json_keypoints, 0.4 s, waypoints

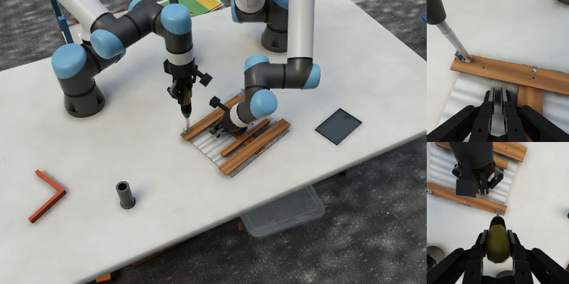R 373 -133 199, 1 1 -100, 57 -82 0, 33. L 411 -44 32, -52 -31 -80, -50 86 0, 11. Camera 1210 -422 1073, -56 26 -78, 43 90 -1
{"right": {"points": [372.5, -134.5, 319.5, 358.2, -111.3, 199.6, 388.6, -155.2, 199.4]}, "left": {"points": [473.8, -7.5, 128.0, 403.4, -30.7, 32.4, 419.1, -57.7, 32.5]}}

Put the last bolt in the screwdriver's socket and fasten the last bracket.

{"right": {"points": [371.6, -134.8, 327.6, 361.0, -116.0, 207.7, 385.0, -150.7, 207.6]}, "left": {"points": [473.5, -7.5, 126.2, 403.3, -30.7, 30.4, 418.9, -57.5, 30.6]}}
